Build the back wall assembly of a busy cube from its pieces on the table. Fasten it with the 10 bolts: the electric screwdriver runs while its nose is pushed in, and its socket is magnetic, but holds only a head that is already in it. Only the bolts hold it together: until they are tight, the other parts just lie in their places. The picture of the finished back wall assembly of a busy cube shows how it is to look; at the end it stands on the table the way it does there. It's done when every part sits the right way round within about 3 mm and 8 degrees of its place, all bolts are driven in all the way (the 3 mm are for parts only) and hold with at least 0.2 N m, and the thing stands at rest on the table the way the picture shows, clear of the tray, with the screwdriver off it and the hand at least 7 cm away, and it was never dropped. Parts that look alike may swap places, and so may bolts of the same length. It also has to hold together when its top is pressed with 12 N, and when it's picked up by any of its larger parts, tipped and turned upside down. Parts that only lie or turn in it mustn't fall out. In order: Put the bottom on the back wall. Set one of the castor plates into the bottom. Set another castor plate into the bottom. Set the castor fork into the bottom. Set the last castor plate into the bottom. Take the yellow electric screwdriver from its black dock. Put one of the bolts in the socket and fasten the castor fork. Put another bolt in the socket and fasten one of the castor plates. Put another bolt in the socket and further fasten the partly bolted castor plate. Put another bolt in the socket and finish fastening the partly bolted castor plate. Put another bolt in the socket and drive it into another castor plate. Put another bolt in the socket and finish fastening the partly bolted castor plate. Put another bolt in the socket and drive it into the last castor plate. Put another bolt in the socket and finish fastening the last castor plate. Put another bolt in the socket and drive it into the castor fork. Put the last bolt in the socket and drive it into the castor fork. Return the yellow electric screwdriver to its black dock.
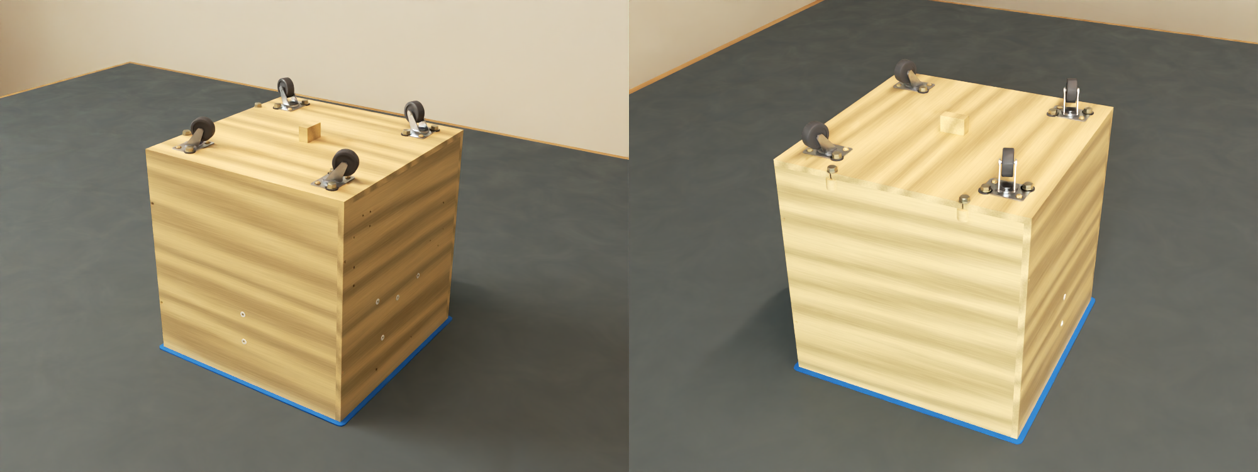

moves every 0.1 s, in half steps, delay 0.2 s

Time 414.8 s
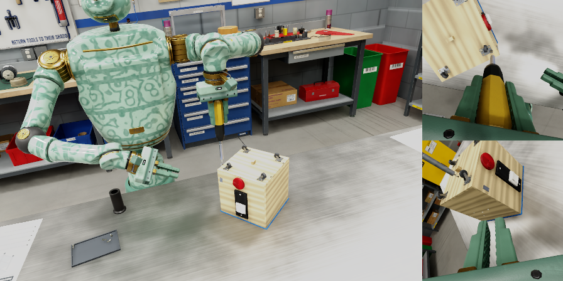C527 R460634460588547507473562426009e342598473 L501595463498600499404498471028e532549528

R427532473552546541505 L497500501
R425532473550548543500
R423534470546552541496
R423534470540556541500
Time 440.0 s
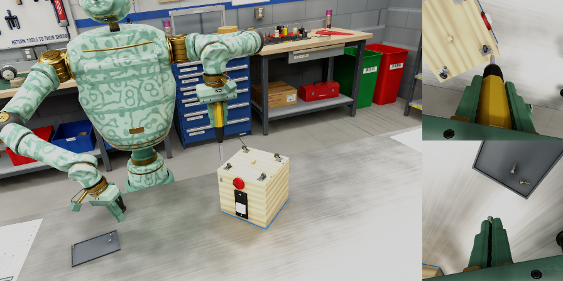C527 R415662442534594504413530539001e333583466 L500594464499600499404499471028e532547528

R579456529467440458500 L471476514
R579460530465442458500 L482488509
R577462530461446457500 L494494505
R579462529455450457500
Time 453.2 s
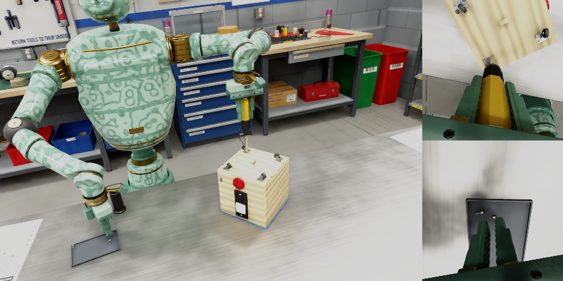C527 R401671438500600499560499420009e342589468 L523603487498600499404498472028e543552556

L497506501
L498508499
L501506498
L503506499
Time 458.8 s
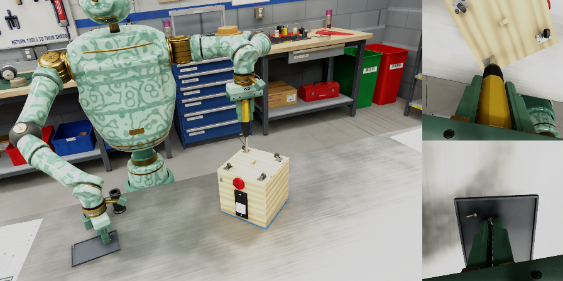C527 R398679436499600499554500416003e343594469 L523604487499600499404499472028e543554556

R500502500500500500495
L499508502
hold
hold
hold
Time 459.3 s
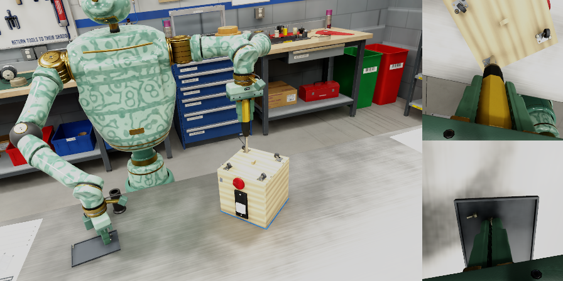C527 R399679436499600499554500416001e343594469 L523604487499600499404499472028e543555556

hold
hold
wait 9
R500498500 L500506500
R504492501501502498500 L500502500
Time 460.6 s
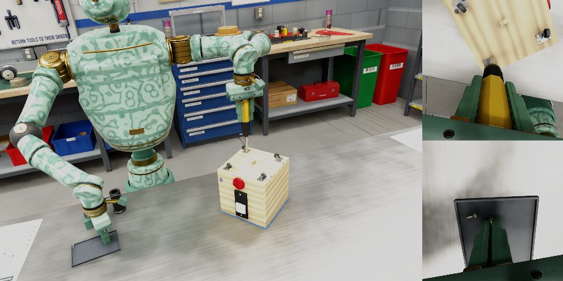C527 R399679436499600499554500416001e343594469 L523604487499600499404499472028e543555556

R515478505500504492500 L500498500
R532462512501506484500 L499492502
R550448520504508472500 L499482502
R569438528508512461500 L500470500
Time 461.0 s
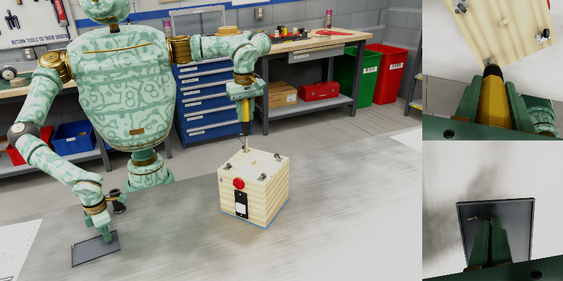C527 R401676437503600499552497415001e342593469 L523603487499600499404499471028e543554556

R582436534508514454500 L491458495
R589436536510516453500 L476454489
R594440535513514452500 L459458477
R598444536513514450500 L440464463
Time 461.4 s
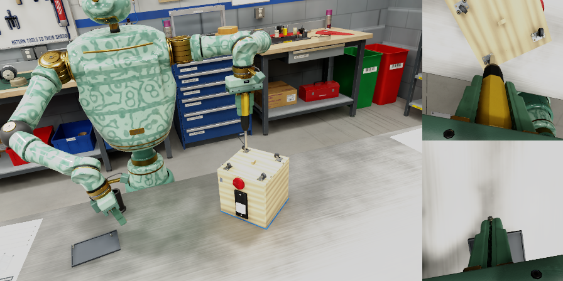C527 R417663443532595502542488410001e336592469 L522597486498600499404498471028e543552555

R600446537513514450500e506526514 L428472455
R599448539515514450500 L424478449
R598452541515512452500 L425484452
R600452543517510451500 L428486455
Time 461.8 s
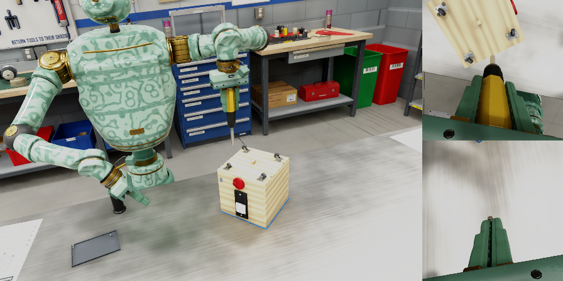C527 R438651450563577505527484405001e336596472 L509590478499600500404499471028e540548544

R598452543517510451500 L440490463
R596456540517510451500 L458494474
R597454538519508451500 L477496487
R596450540519506451500 L491496495
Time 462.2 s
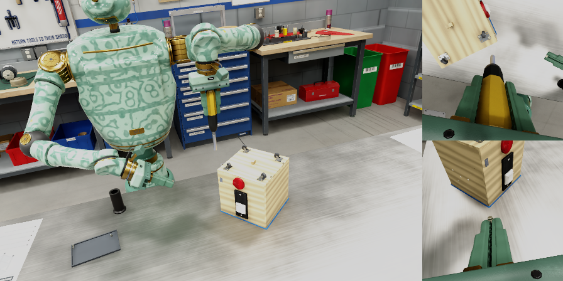C527 R459640458586550508515489402001e342605477 L495588469499600500404499472028e533544530

R591450538517506459500
R583452536514504469500 L499498502
R568460529509502478500
R547474523
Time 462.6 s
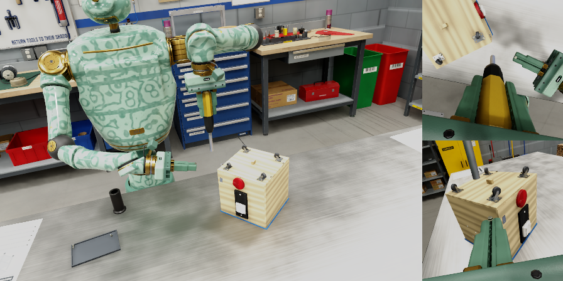C527 R479630466598519509509499400001e357616488 L493588467499600499404499471028e531543527

R527484515501502496500
hold
hold
hold
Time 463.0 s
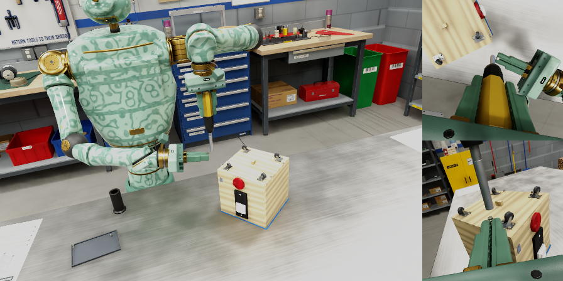C527 R488624470599511508508501400001e367617492 L493588467499600499404499472028e531543527

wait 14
L497498501
L491498501
L485500500
L485502500
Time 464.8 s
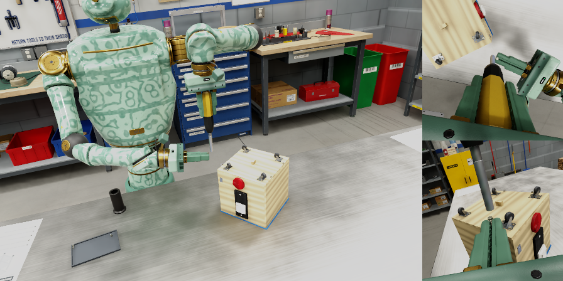C527 R488624470599511508508501400001e367617493 L492588467499600499404499471028e531544527

L489502503
L495504503
L499504502
L499506502
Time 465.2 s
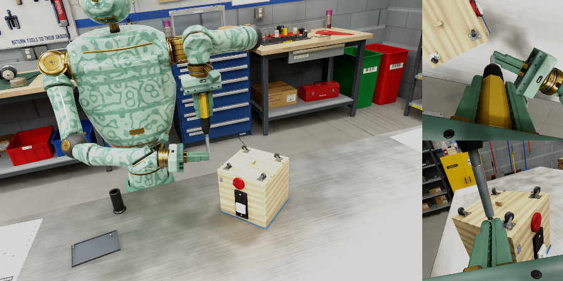C527 R488624470599511508508501400001e367617493 L490589467499600499404499472028e530544526

L499510502
L499510502
L499510502
hold
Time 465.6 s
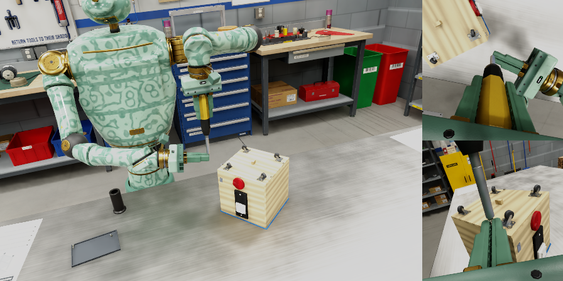C527 R488625470599512508508501400001e367617492 L490590468499600499404498472028e530544526

hold
L499504502
L497504501
hold
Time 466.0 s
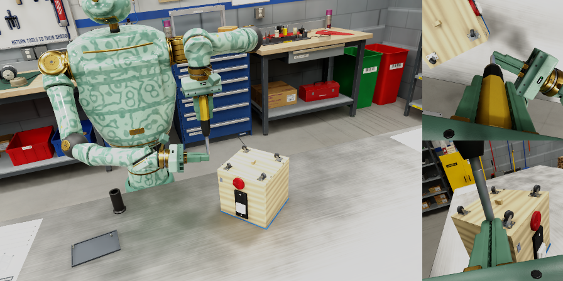C527 R488625470599512508508501400001e367617492 L490591468498600499404498471028e530545526

L498504499
L500502500
L500500500
L499496502
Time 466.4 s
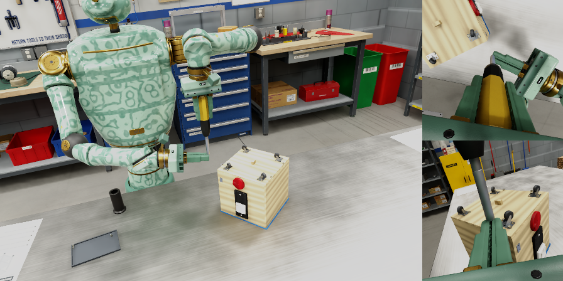C527 R488625470599511508508501400001e367617492 L490591467499600500404499471028e530545526

L499496502
R499496502 L499498502
hold
hold
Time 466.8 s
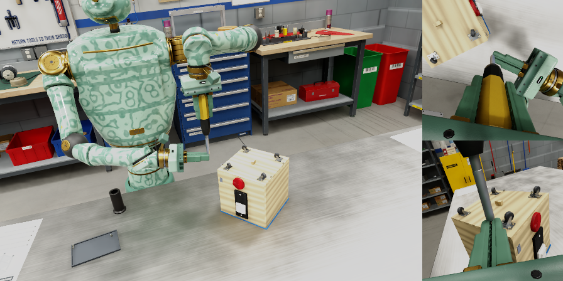C527 R488624470599511508508501400001e367617492 L490590467499600500404499471028e530544526

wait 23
R499498502500498500515
R499498502500498500508
hold
hold
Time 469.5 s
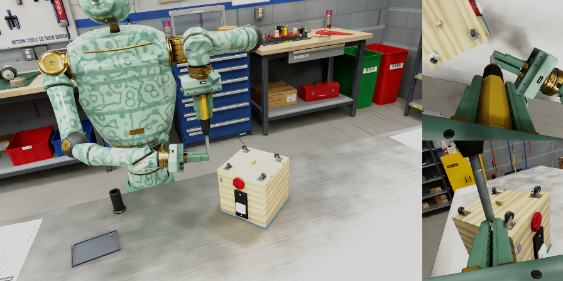C527 R488624470599511509509501400016e367617492 L490590468499600500404499471028e530544526

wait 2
R496500501
R489498501
R476502497501502503500e471498487 L499494502
R456508493507502511500 L505492506
R436520482514502523500 L513490512
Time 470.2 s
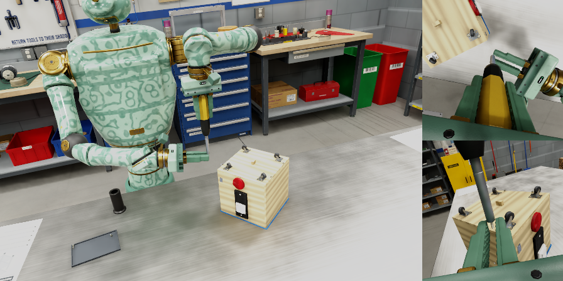C527 R487624470599511509509501400009e366617492 L490590468498600500404498472028e530544526

R422534474522506536500 L528492525
R414544467529510549500 L548496540
R407548461533514556500 L568496552
R406550458534518561500 L578498560
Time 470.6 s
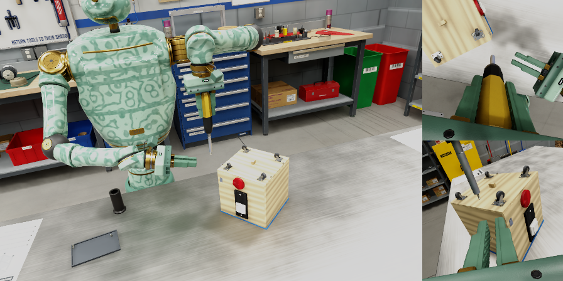C527 R475629466596526508505512401009e353611482 L493589470499600499404499472028e532544529

R400554457531524562500 L581500563
R398554458527528563500 L579506562
R396550457525530562500 L574510558
R396548457523534561500 L562516549
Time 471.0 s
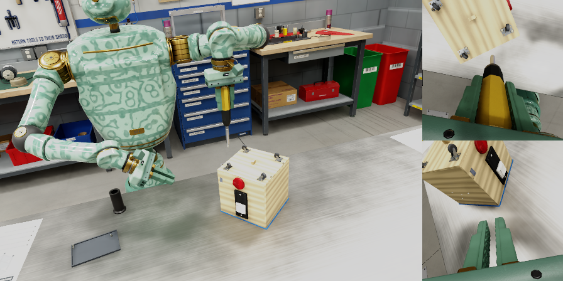C527 R455639457578562506481533408009e342596471 L509589482498600499404498471028e540547546

R398550458519536560500 L544522533
R398554458515538561500 L526526518
R398560458510540562500 L510520509
R404560460506540556500 L501512504
